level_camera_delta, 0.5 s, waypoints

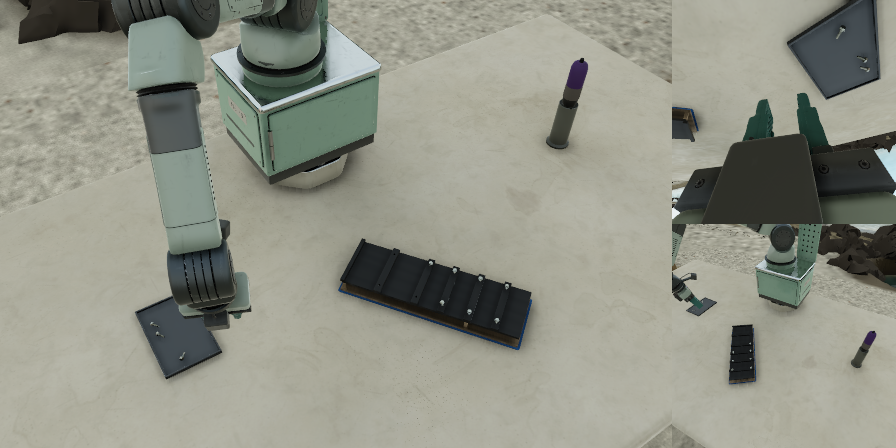R -181 810 600, -6 91 42, -99 0 -13, 30. Camera 898, -1 72 69, 100 1 0

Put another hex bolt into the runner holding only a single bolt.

R434538469526531500500
